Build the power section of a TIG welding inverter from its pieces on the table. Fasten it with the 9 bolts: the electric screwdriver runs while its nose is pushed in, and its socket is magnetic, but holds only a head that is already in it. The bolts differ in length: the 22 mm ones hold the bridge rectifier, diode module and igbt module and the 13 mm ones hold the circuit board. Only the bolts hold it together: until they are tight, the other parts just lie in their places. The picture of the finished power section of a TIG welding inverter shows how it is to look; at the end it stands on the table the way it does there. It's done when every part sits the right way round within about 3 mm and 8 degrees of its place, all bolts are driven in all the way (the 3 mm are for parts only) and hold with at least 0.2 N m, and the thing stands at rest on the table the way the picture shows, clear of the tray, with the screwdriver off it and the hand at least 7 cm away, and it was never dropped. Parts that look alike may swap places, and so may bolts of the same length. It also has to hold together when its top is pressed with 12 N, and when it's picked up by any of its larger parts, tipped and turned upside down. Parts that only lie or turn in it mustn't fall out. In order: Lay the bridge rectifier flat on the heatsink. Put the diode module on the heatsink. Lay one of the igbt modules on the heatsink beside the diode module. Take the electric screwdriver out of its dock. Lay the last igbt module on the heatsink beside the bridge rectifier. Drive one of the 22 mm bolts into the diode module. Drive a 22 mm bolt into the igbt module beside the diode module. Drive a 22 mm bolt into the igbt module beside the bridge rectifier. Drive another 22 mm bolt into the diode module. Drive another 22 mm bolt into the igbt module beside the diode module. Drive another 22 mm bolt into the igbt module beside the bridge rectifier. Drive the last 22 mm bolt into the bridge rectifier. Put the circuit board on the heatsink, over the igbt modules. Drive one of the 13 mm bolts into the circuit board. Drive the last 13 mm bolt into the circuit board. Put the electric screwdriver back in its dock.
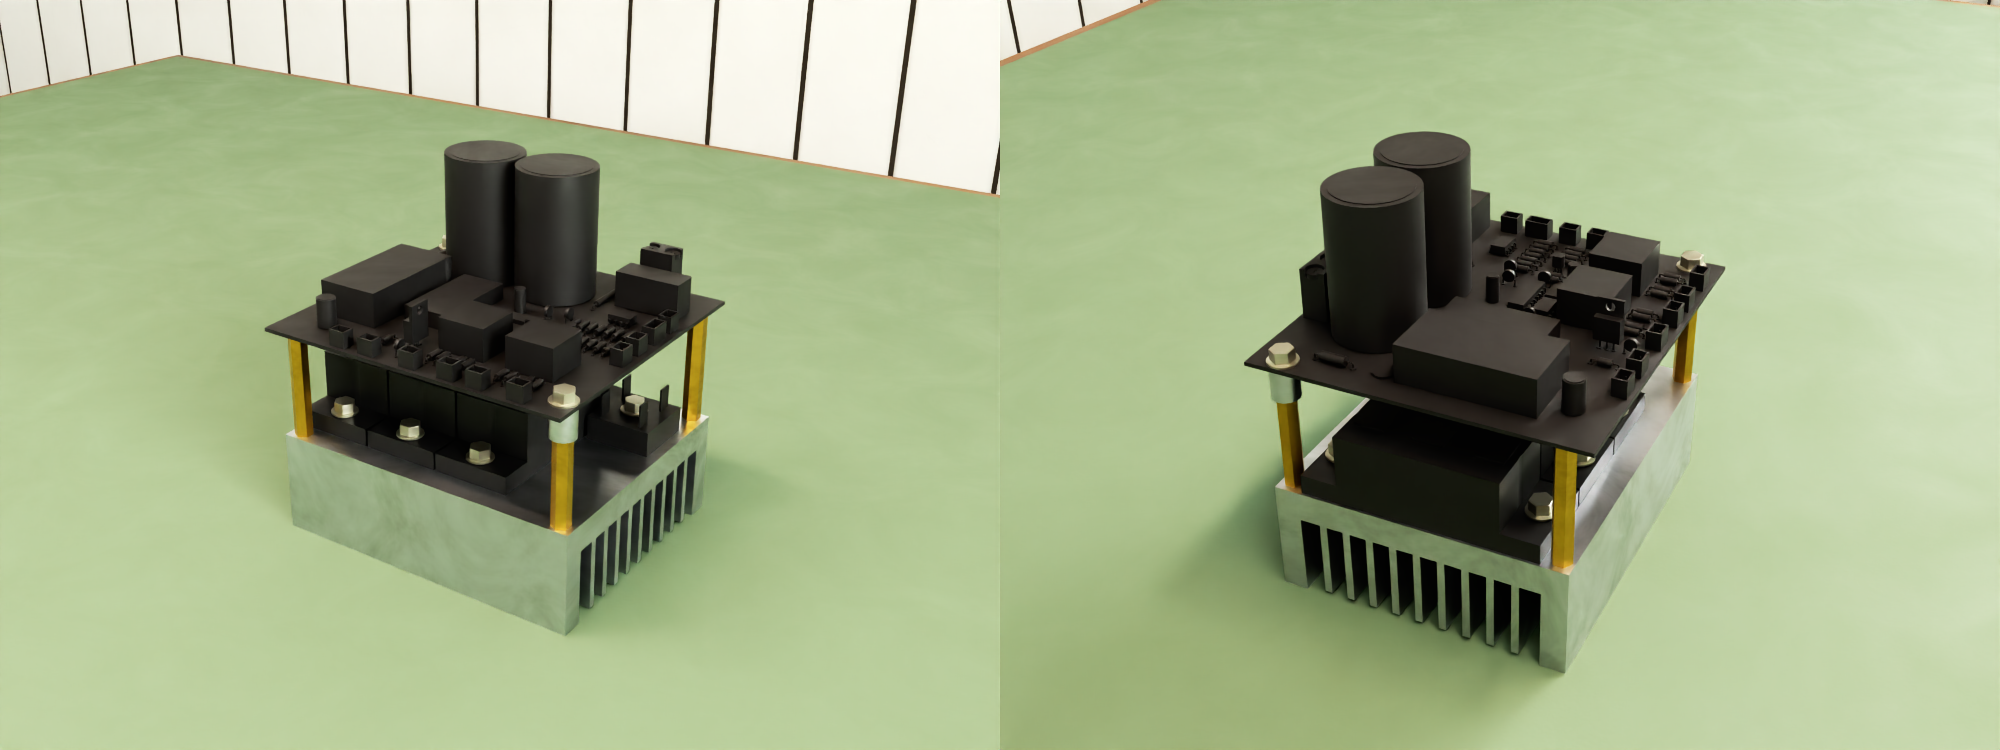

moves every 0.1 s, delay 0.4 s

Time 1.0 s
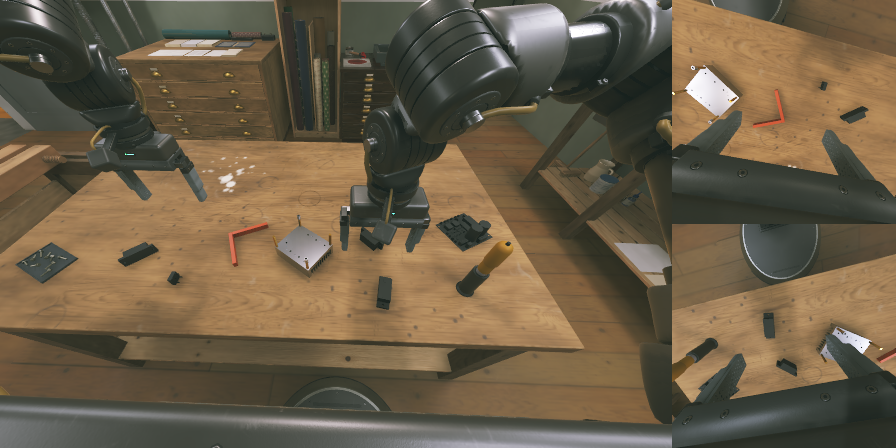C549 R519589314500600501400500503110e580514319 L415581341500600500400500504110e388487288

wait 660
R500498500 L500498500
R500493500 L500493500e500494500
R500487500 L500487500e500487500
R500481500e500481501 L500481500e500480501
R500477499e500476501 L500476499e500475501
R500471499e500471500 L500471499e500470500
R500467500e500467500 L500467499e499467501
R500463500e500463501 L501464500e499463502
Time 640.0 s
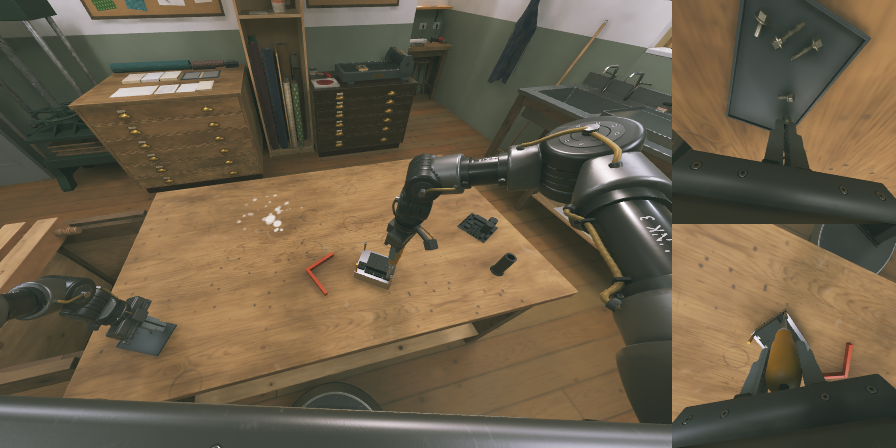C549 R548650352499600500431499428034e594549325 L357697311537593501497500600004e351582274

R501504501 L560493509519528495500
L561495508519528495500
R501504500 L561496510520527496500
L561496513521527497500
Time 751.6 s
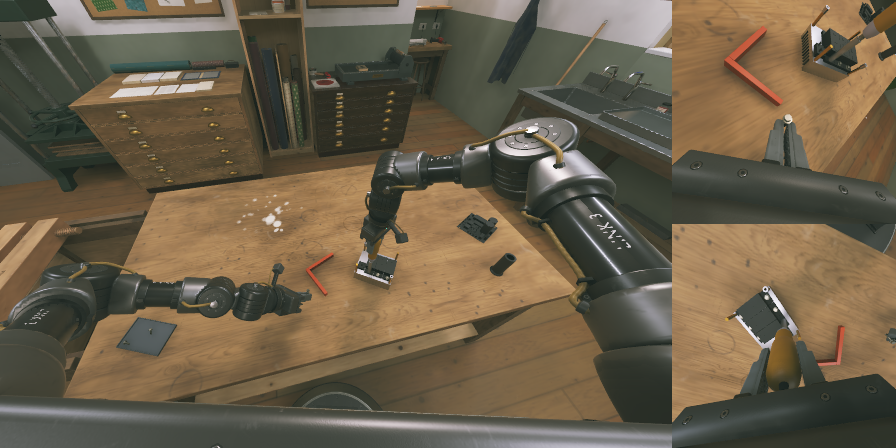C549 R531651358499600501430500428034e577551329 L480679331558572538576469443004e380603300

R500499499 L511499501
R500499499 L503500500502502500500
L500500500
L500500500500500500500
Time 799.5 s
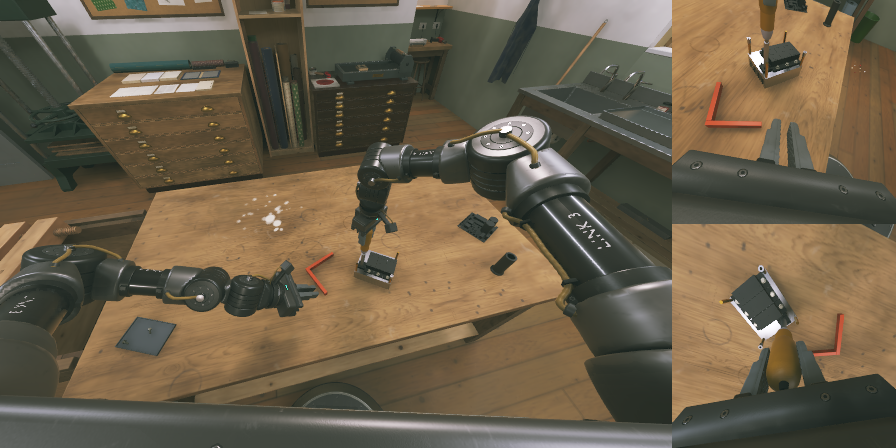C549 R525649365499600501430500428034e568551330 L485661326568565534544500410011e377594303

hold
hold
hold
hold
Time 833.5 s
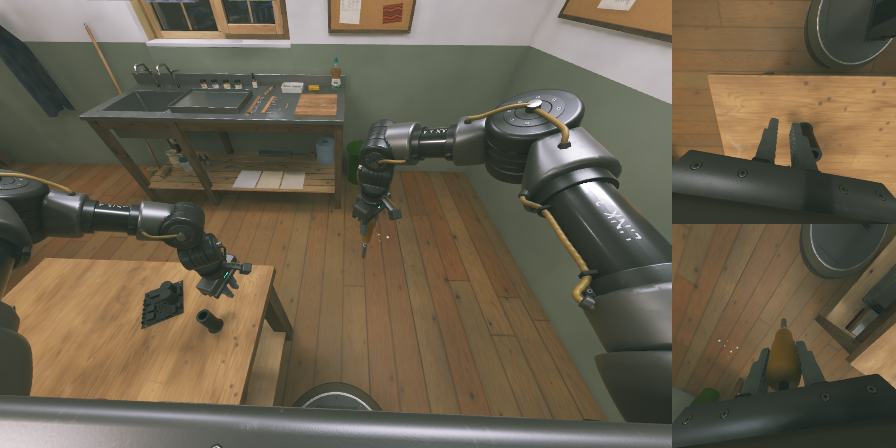C549 R525636365499600501430500428034e570542329 L421666328500600500475500403024e374560312

L454511510500460500500
L454509511500460500500
L456508511500460500500
L455508512501459501500e490503487
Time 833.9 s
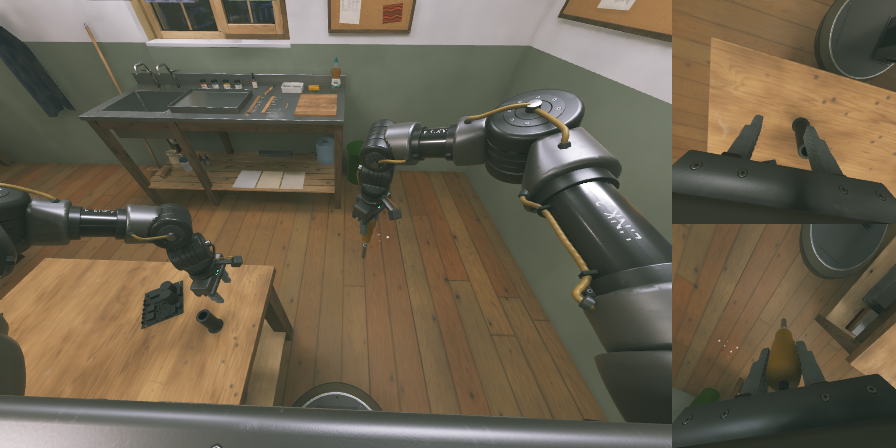C549 R525636365499600501430500428034e570542329 L411668330500600500506500400056e368562306

L454509510501460501500
L454510509500461501500
L453511510500460500500
L454512510500459500500
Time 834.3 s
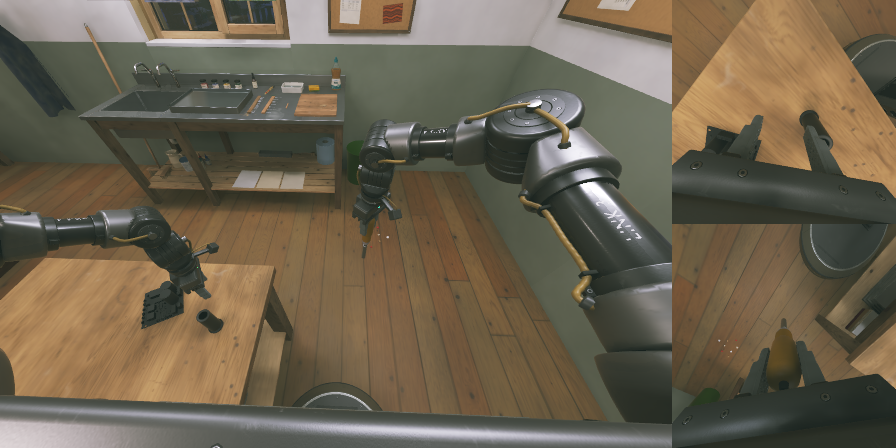C549 R525636365499600501430500428034e570542329 L393673334501600500557499418056e361565298

L454511511501459500500
L456510511500460501500
L459509511500462501500
L461508510500465501500
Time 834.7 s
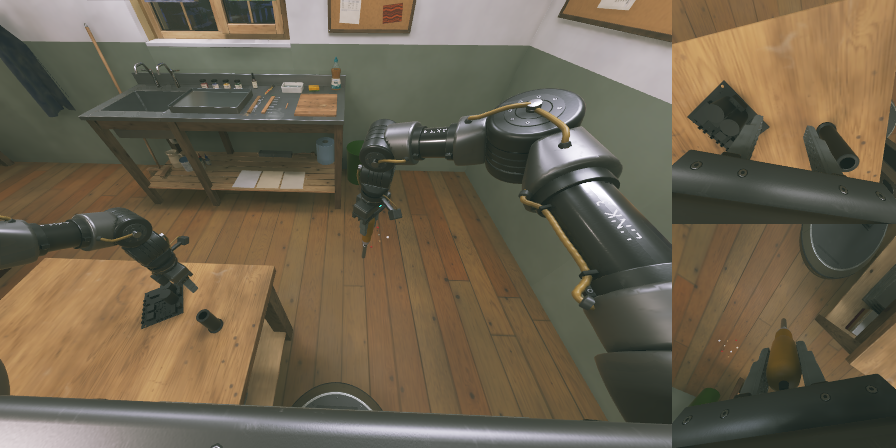C549 R525636365499600501430500428034e570542329 L375676338500600500592500460056e359567295

L468506506501473501500
L479504504501482500500
L488502502500491500500
hold
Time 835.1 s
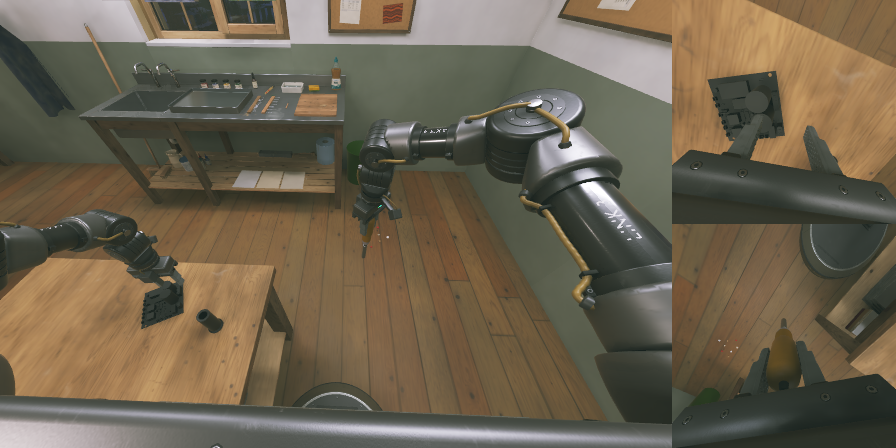C549 R525636365499600501430501428034e570542329 L357681343500600500599500515056e361572295

hold
L501499499501500501500
hold
hold
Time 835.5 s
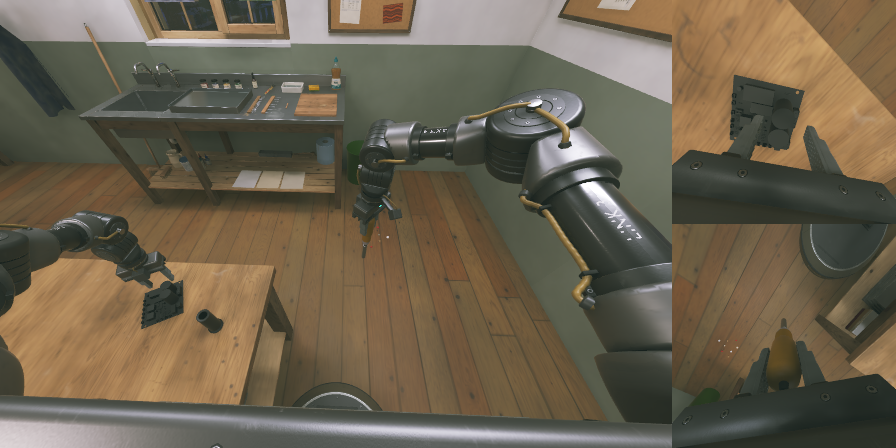C549 R525636365499600501430500428034e570542329 L347683345500600500591500542056e363576297

L500500500
hold
hold
hold
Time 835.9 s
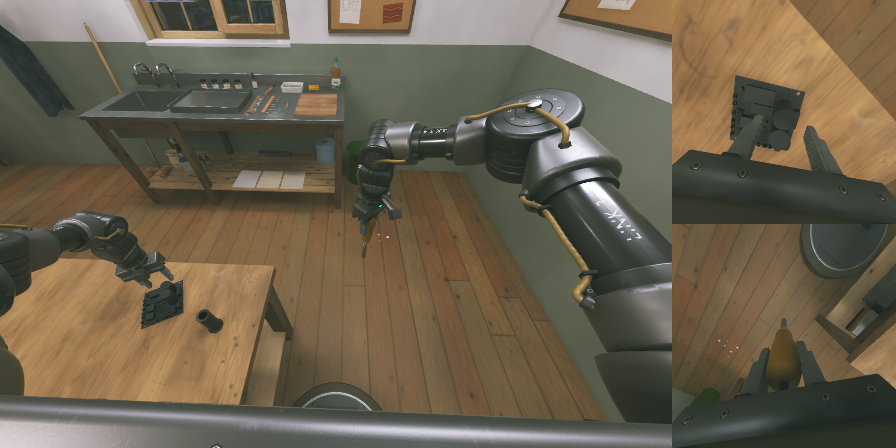C549 R525636365499600501430500428034e570542329 L347683345500600500590500543056e363576296

hold
hold
hold
hold
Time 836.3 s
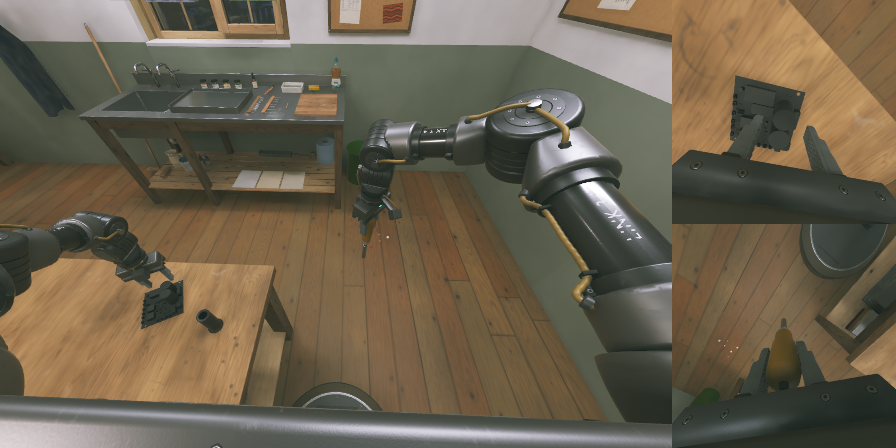C549 R525636365499600501430500428034e570542329 L347683345500600500590500543056e363576297

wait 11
L500501500
L500504499
L501509499
L501517500
L501523501500501500500
L500524500
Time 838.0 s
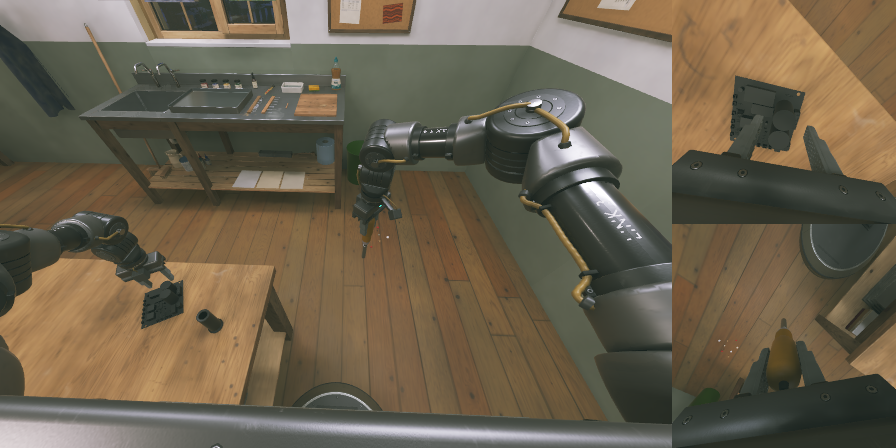C549 R525636365499600501430500428034e570542329 L347683345500600500590500543056e363576297

L501520500
L500516499500500500500
L500511500
L500506499
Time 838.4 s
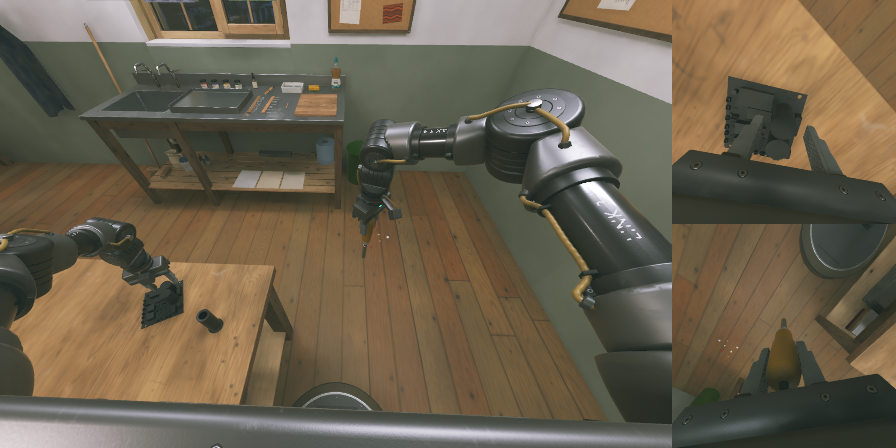C549 R525636365499600501430500428034e570542329 L348690345500600500591500542056e366581299

hold
L500500499
hold
hold
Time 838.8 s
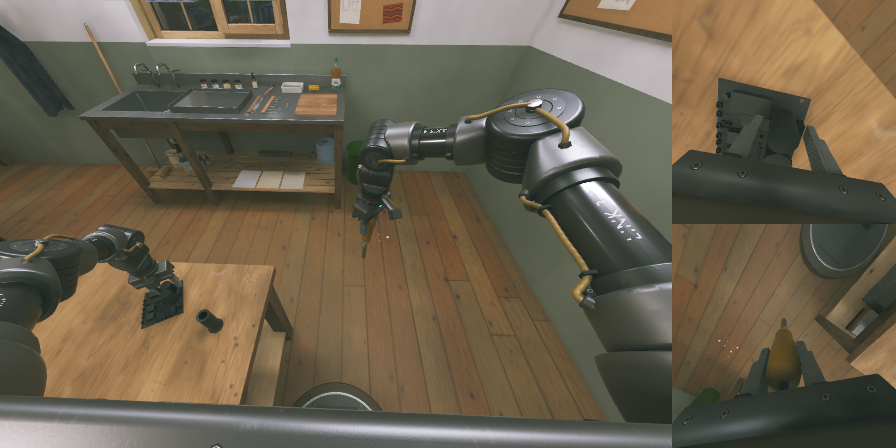C549 R525636365499600501430500428034e570542329 L348696345500600500591500542056e371588301

L500500500500500500460
L500500500500500500460
L500500500500500500460
L500499500500500500460
L500499499500500500463
hold
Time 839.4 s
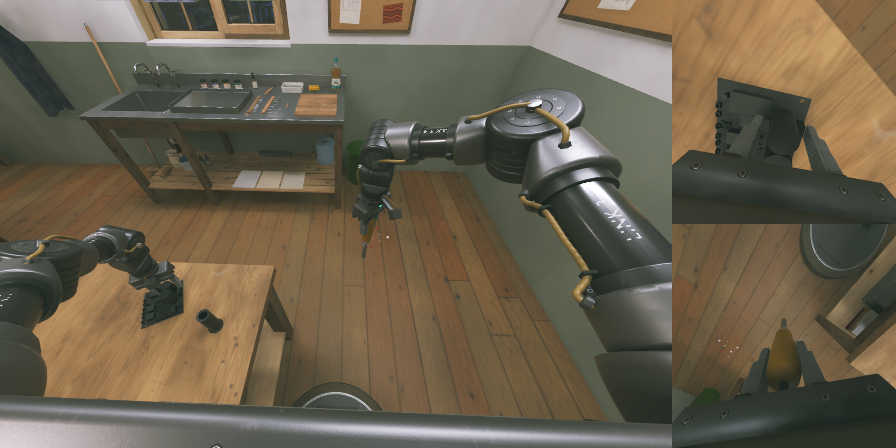C549 R525636365499600501430500428034e570542329 L348697345500600500591500542056e371588301

hold
L500497500
L500493501
L500486501
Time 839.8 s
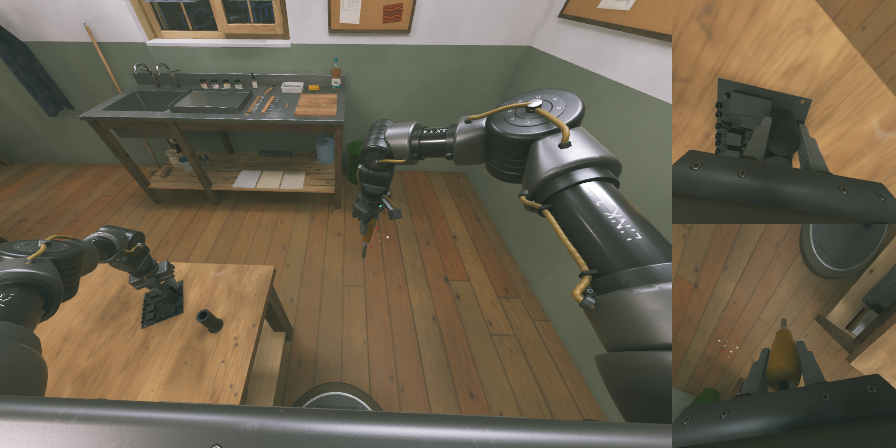C549 R525636365499600501430500428034e570542329 L348697345500600500591500542034e371588301

L501480500
L501476498
L501477499
L500482498
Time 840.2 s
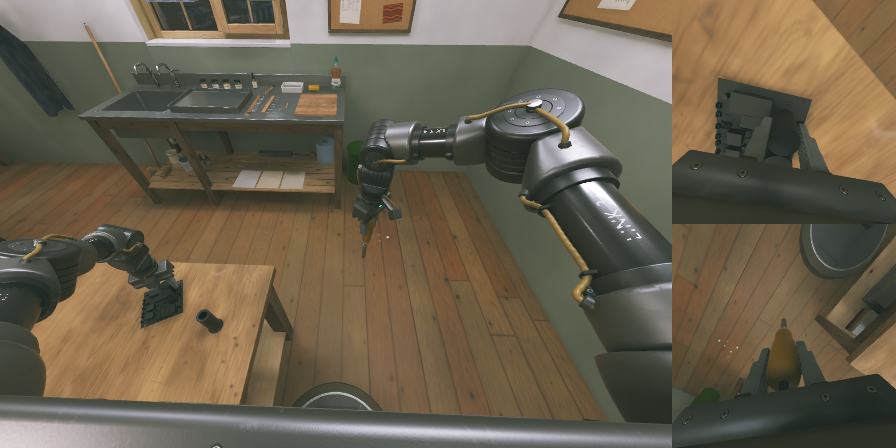C549 R525636365499600501430500428034e570542329 L348695345500600500591500542034e371587301

L500488498
hold
hold
hold
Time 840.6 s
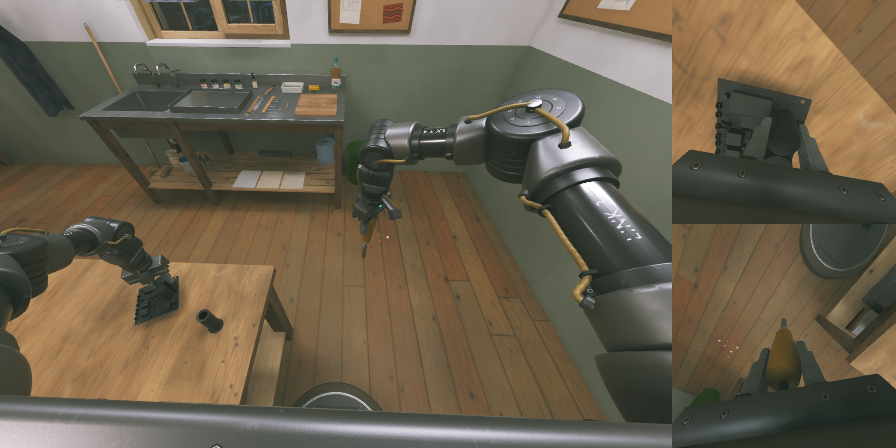C549 R525636365499600501430500428034e570542329 L348687345500600500591500542034e365580298

hold
hold
hold
hold
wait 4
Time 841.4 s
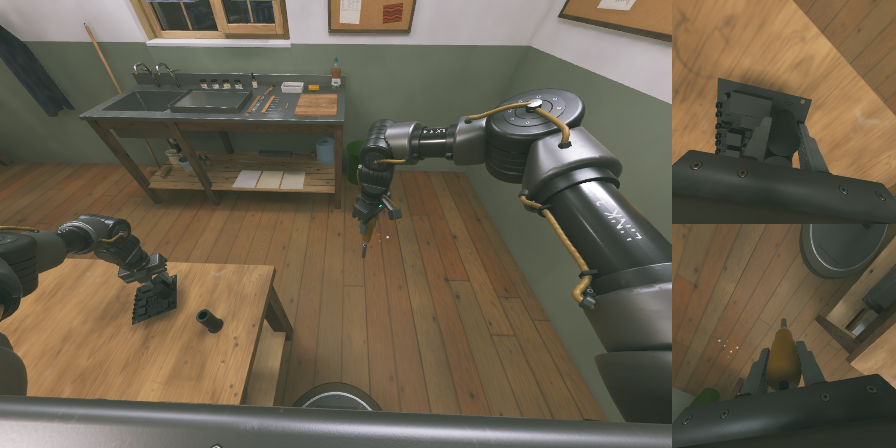C549 R525636365499600501430500428034e570542329 L348685345500600500591500542034e364578297

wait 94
L500497500
L500495500
L500492499
L501491499
L501492499
hold
hold
hold
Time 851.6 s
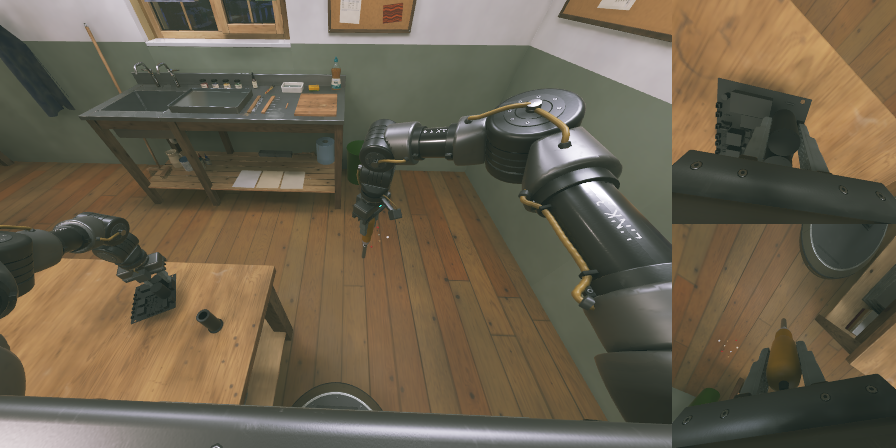C549 R525636365499600501430500428034e570542329 L348683344500600500591500542034e363577297

hold
hold
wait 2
B495500500
B485500500
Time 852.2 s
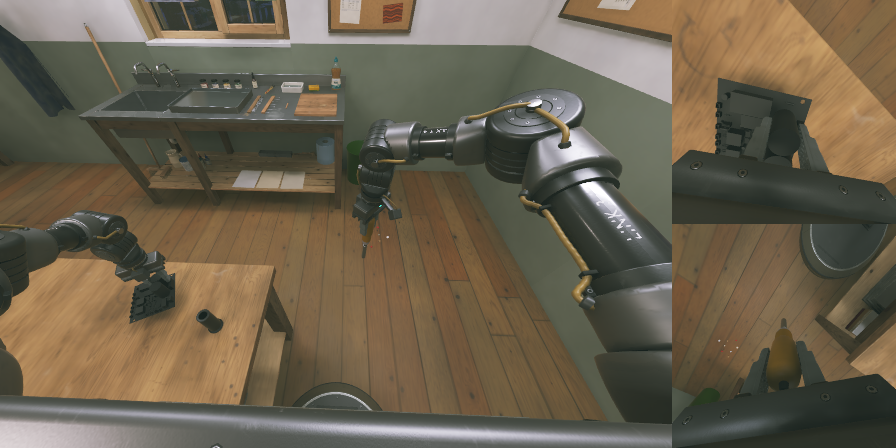C549 R525636365499600501430500428034e570542329 L348682344500600500591500542034e362576296

B474500500
B464500500
B455500501
B448500501
L500498498 B441500500
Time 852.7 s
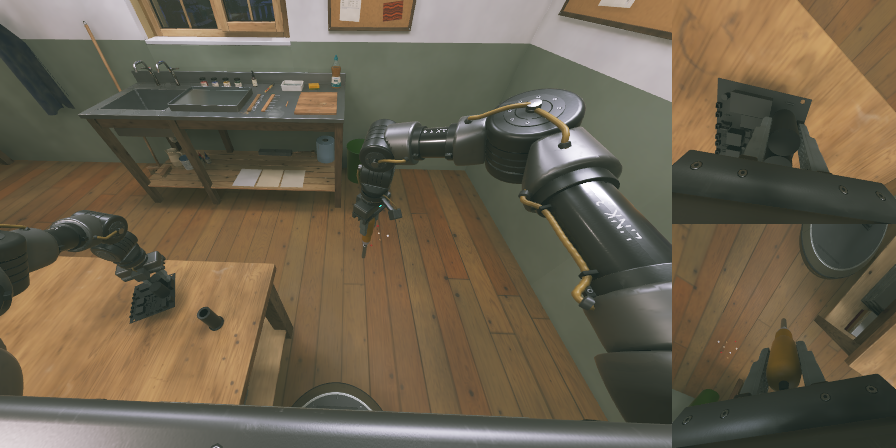C549 R525636364499600501430500428034e570542328 L348683344500600499591500542034e363576296

L500499500 B436500500
B433500501
L500498498 B432500501
B432500500
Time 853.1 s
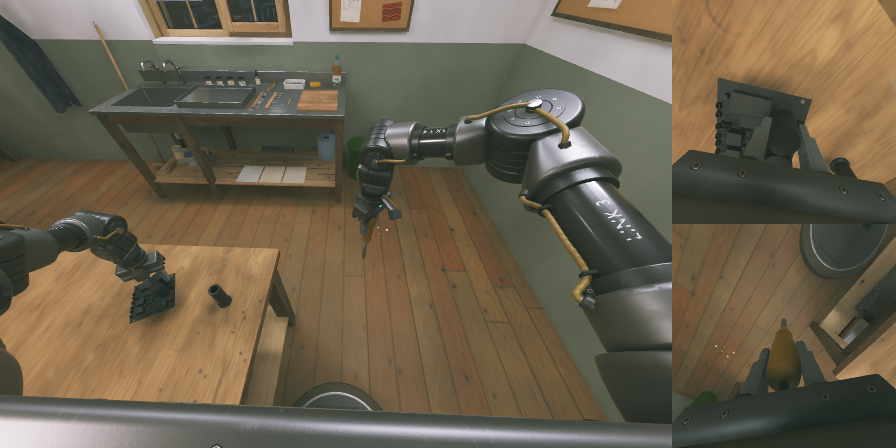C549 R525636365499600501430500428034e570542332 L348682344500600500591500542034e362576299

B435500500
B439500501
B444500501
B452500500
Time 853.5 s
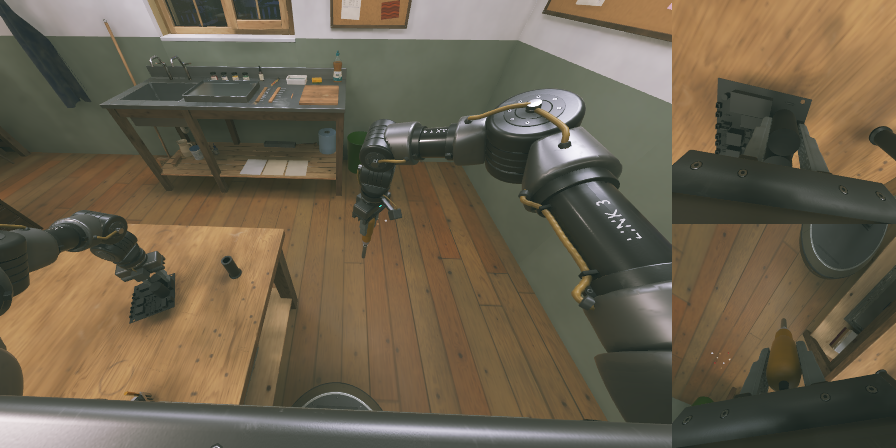C549 R525636365499600501430500428034e570542332 L348682345500600500591500542034e363576300

B460500500
L501499501 B470500500
B480500500
B491500500
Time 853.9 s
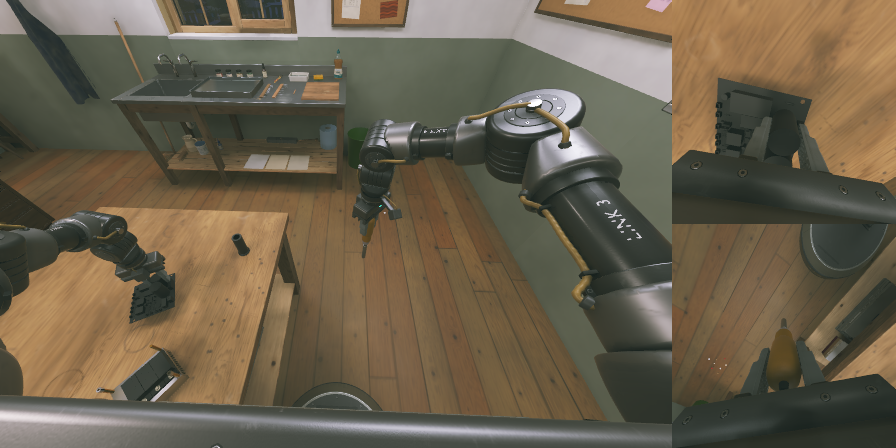C549 R525636365499600501430501428034e570542332 L348682345500600500591500542034e363576299

R499501503 L499500501 B498500504
R495501503500499500500 L495500496499499500500 B500500512
R487499502500497500500 L489500487499497500500 B501500523
R479497501500496500500 L482500477500496500500 B500500533
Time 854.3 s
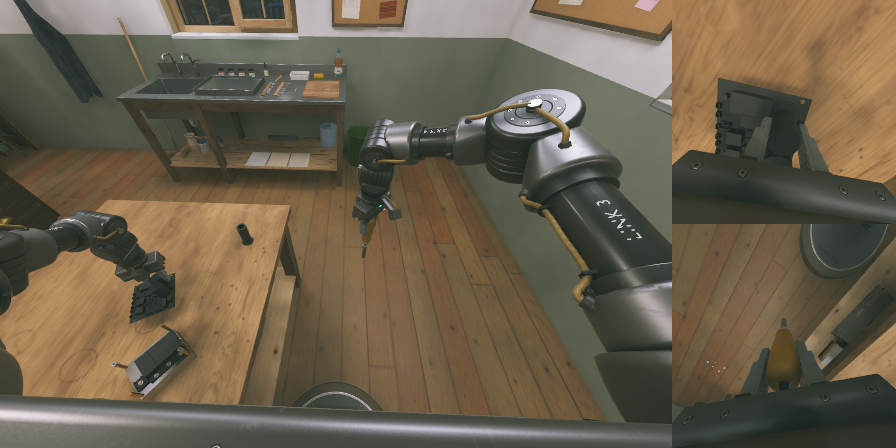C549 R525635365499600502430501428034e570542330 L348682345500600501591500542034e362576298

R474497500500495500500 L479499472500495500500e484493480 B500500542
R474498501500495499500 L479499471500495500500 B500500551
R476498502501496499500 L482499474500496500500 B500500558
R480498502501496500500 L485499476500496500500 B500500565
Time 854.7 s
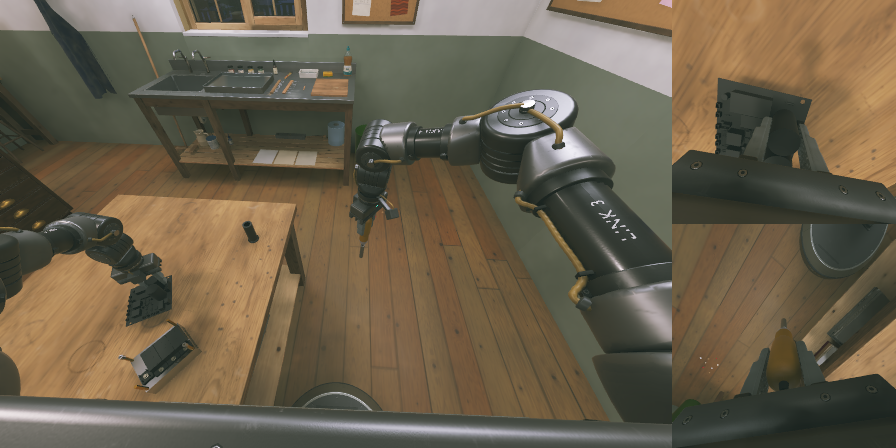C549 R522636365499600501432500427034e568542327 L344682341500600499590501544034e361576295

R482499500500496501500 L487498477500496500500 B500500571
R484498499500497500500 L488498480500497500500 B500500575
R486498499500498500500 L490498483500498500500 B500500579
R489499499501498500500e488497498 L493499487500498500500 B500500580
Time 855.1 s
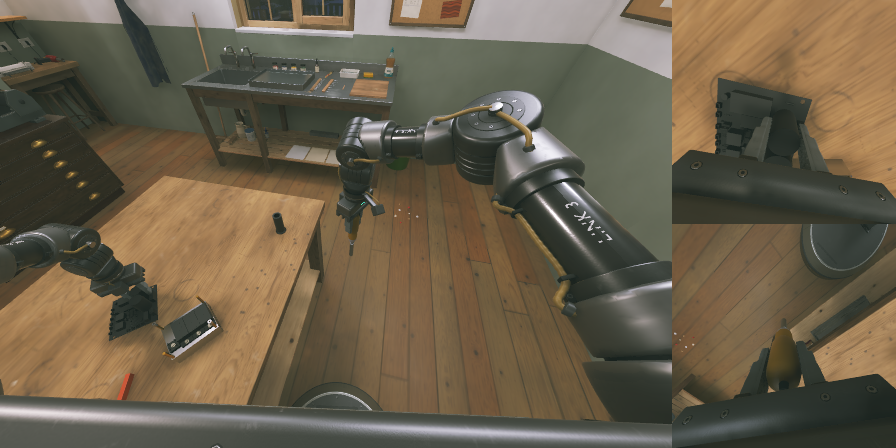C549 R513635366500600501436501423034e561542327 L338682331500600500587501549034e357573290

R494499500 L496499491500498500500 B500500580
R498498500500499500500 L499498496 B500500579
B500500579
R503499499500500500500 L502498501 B500500575
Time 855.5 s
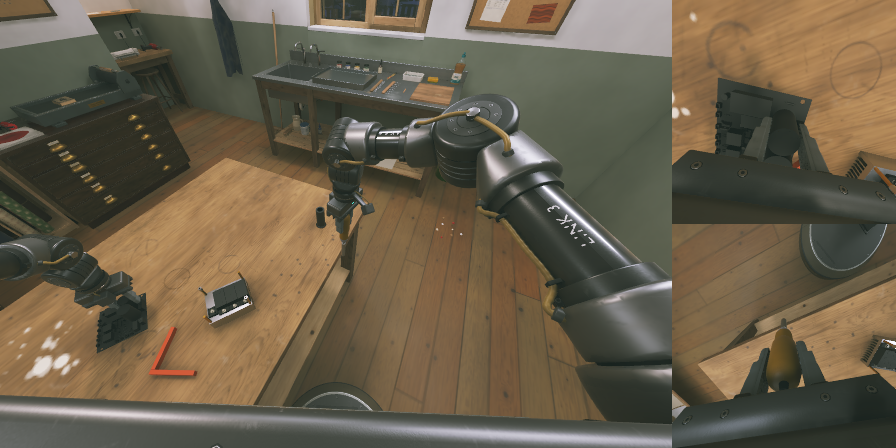C549 R506635367499600501440500420034e554543326 L333681324500600500585500553034e354572285

R506499499 L504499505500501500500 B500500570
R510499499500502500500 L507498510500502500500 B500500564
R514499499500503501500 L510497514500503500500 B500500558
R517499499500503501500 L513498517500503500500 B500500550
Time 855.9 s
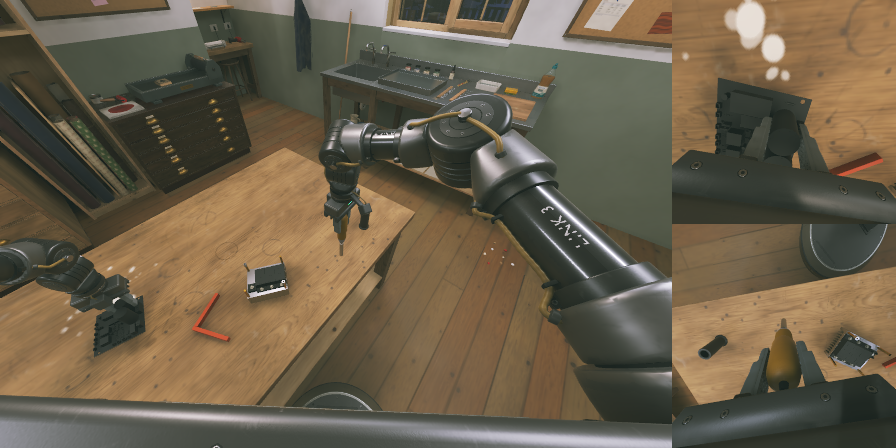C549 R505636367500600501441500419034e551543326 L332682322500600500584500554034e353572283

R520499498500503500500 L514498519500503501500 B500500542
R521498498500504500500 L516498522500504501500 B500500532
R523498498500504500500 L518498524500504500500 B500500522
R526499497500505500500 L521499527499505500500 B500500511
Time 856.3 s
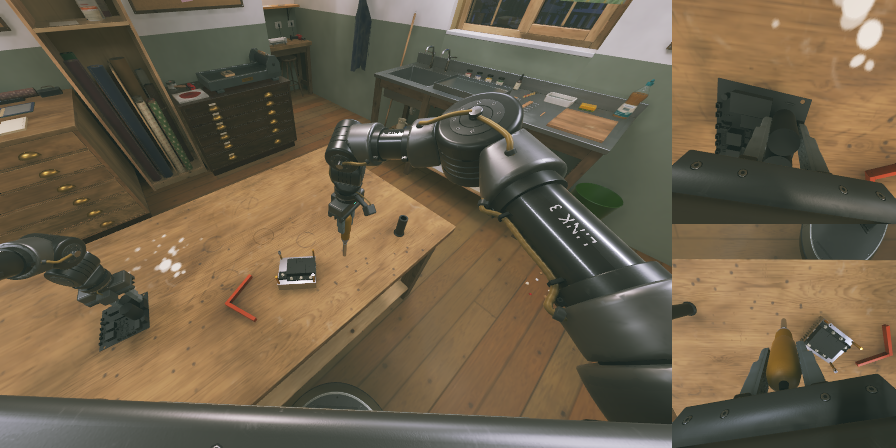C549 R509636367499600501439501421034e554543327 L335682327500600500586500552034e354572284

R527500496500505500500 L522498527499505500500
R524499497500504501500 L520498524500505501500
R517499497500503501500 L514498516
R509498497500502500500 L507499508
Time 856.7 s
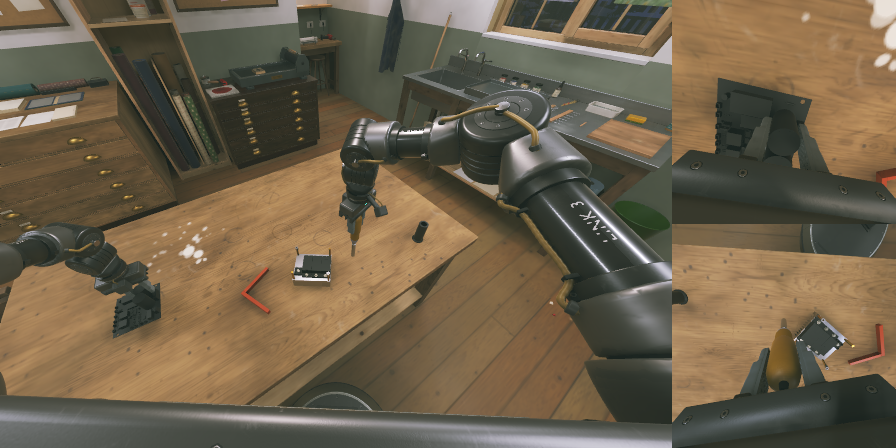C549 R517635366500600501435501424034e561542329 L341682336500600500588500547034e357574289

L502499503500501500500
R500498499
R500499500
hold
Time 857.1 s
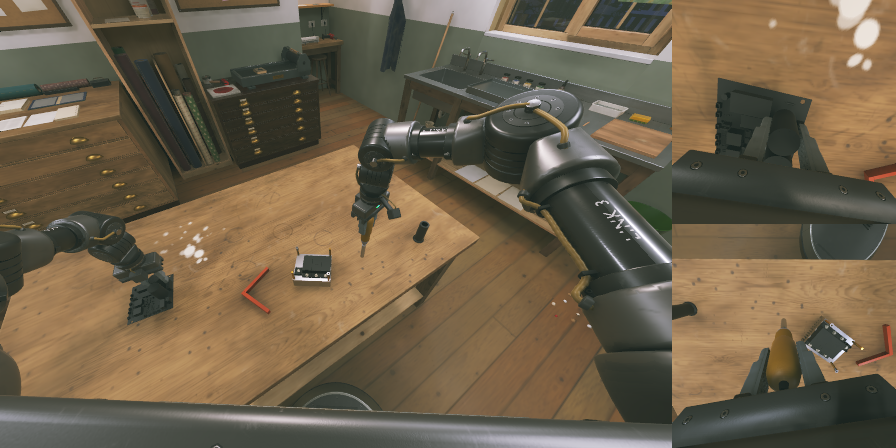C549 R524636365499600501431500428034e569542328 L347682344499600500591501542034e361575295

hold
hold
hold
hold
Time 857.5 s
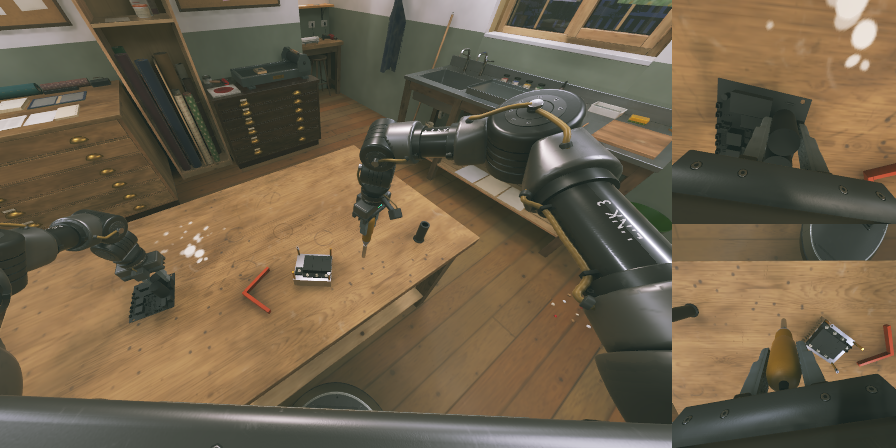C549 R525635365499600501430501428034e571542329 L348682345500600500591500542034e363575296

hold
hold
hold
hold
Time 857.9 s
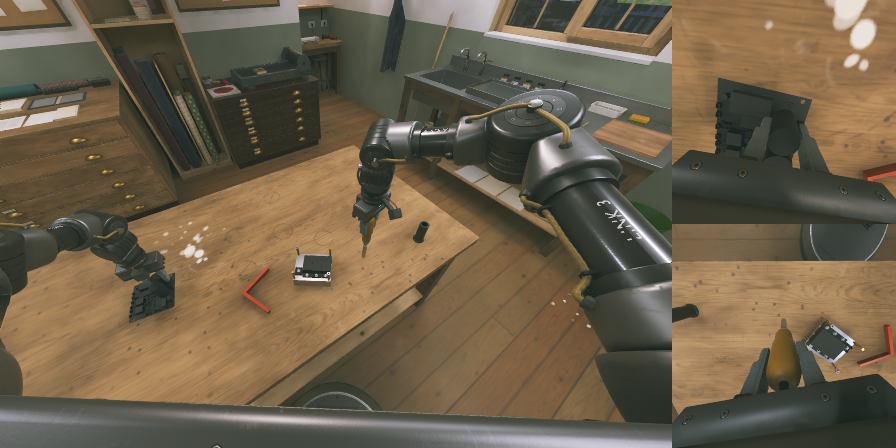C549 R525636365499600501430501428034e570542329 L348682345499600500591501542034e362575297

hold
hold
hold
hold
hold
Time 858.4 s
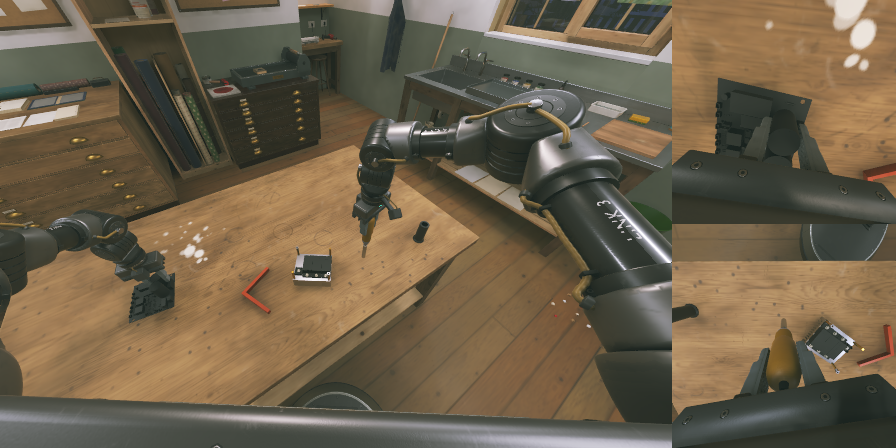C549 R525636365499600501430501428034e570542329 L348682345499600500591501542034e362575296

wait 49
R503499498 L503498500500501500500
R507499495 L507495500500503500500
R516498490 L517491501500507500500
R528498483 L529487503500513500500
R539498476 L541483503500518500500
R545499471 L549479502500521500500
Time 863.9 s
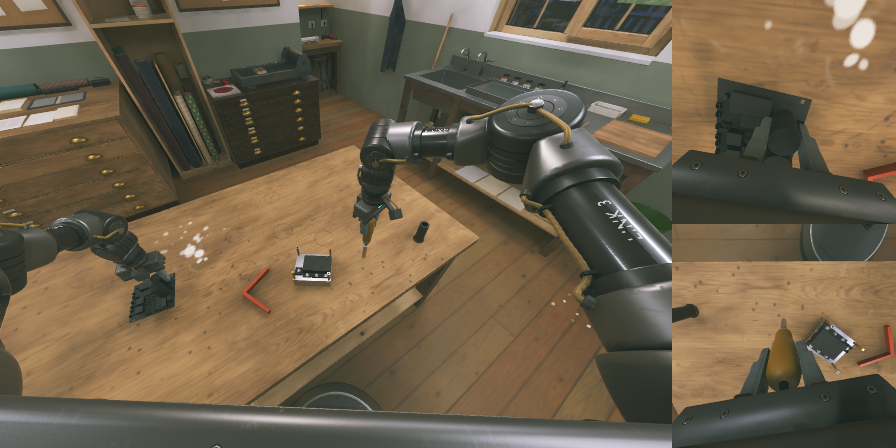C549 R526636364499600501430501428034e571542329 L348682345499600500591500541034e363575296

R547498469e551494486 L552477502499522500500
R546498468 L551477503499523500500
R546498468 L551479504499524499500
R547499470 L550483504500524499500
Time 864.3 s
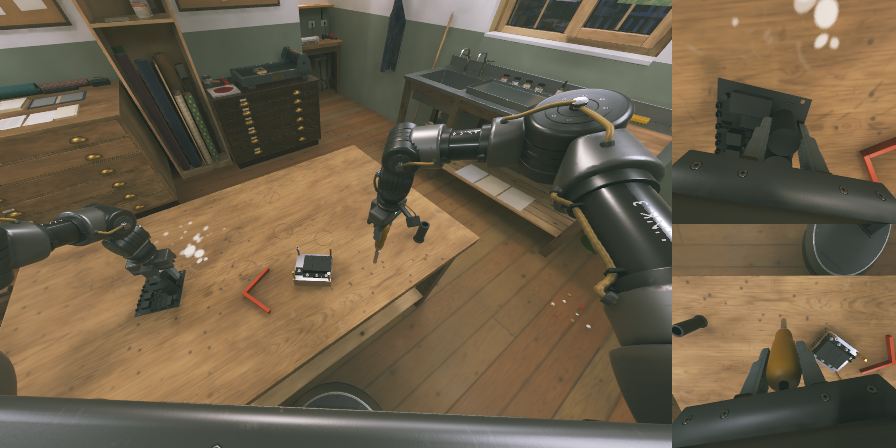C549 R537635357499600502430501428034e583541327 L360677346499600500597501523034e361571296

R549499470e548497475 L551486504500523499500
R552500469 L553489504500523500500
R552500469 L555492505500523500500
R550500469 L556496505500524500500
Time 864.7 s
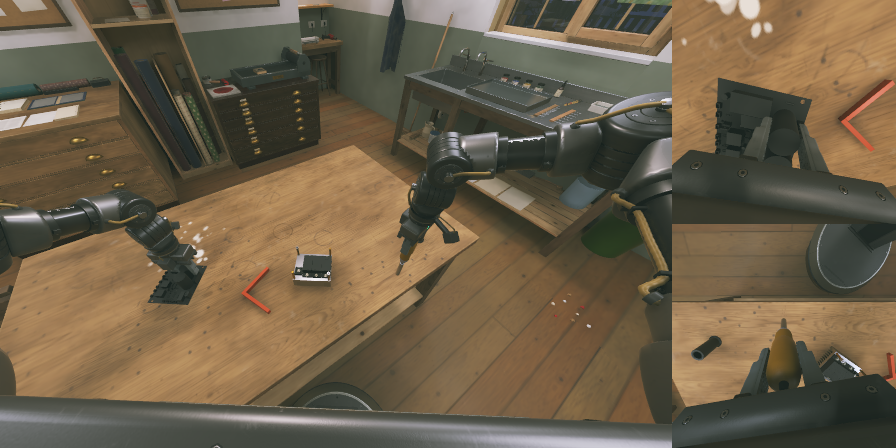C549 R555635345499600502430501428034e603540321 L380668347499600500600501491034e362566299

R549498470e542499462 L556497504500524500500e530498528
R548498470 L554499502499523500500
R548499471 L554499502500523500500
R544500472 L554499504500523500500
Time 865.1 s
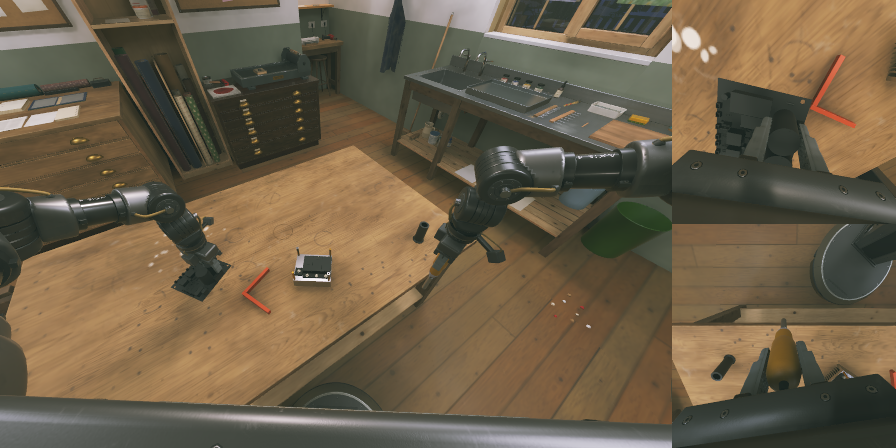C549 R575636333499600502430501428034e622540309 L401666349500600501592501460034e368565306

R536500477 L556499506500523500500
R525499485 L556500507500524500500
R513499492 L555502506500524500500
R505499497 L555503506500524500500
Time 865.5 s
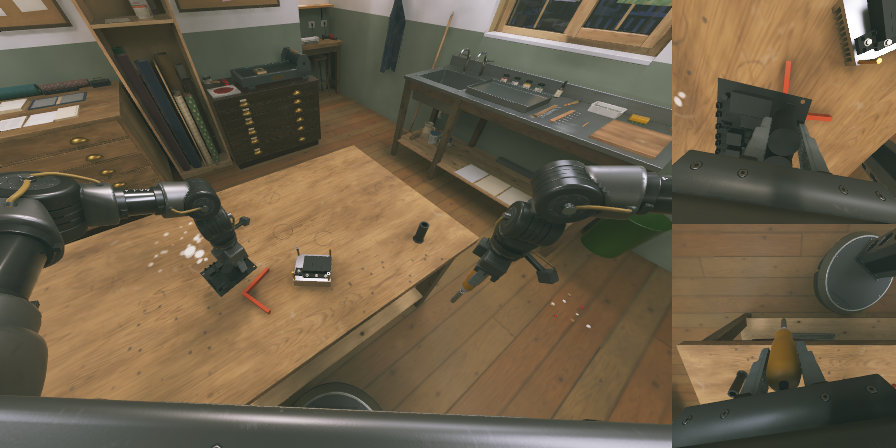C549 R594636322499600502430501428034e639541292 L423665350500600500574501433034e381565316

L555503506500523500500
L556502504500523500500e552499516
Re499497500 L556502503500523500500
L554502504501523500500
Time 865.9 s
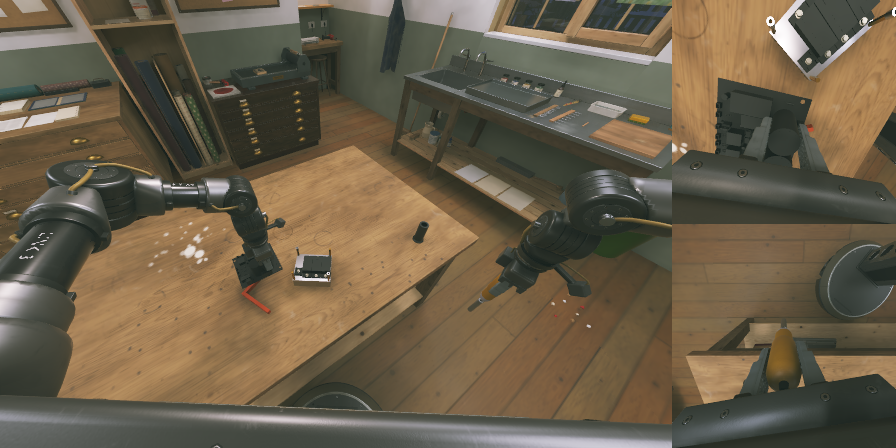C549 R603636316499600502430501428034e647543281 L445666353500600500548500412034e397566326

L547503504501521500500
L537505503500516500500
L527507501500512500500
L515507501
